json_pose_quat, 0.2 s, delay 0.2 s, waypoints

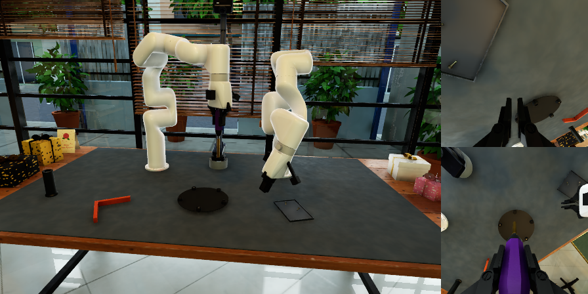R 326 32 328, -1 0 -100, 68 73 0, 29. L 434 228 99, 1 -37 -93, 75 -61 25, 9. Camera 1378 136 528, -95 -9 -29, -10 100 2
{"right": {"position": [0.326, 0.032, 0.328], "rotation": [0.003, -0.364, -0.931, 0.001], "gripper": 0.029}, "left": {"position": [0.434, 0.228, 0.099], "rotation": [0.172, 0.895, 0.405, -0.073], "gripper": 0.009}}

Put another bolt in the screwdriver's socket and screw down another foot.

{"right": {"rotation": [0.002, -0.365, -0.931, 0.001], "gripper": 0.000}, "left": {"position": [0.440, 0.269, 0.099], "rotation": [0.111, 0.771, 0.623, -0.070]}}
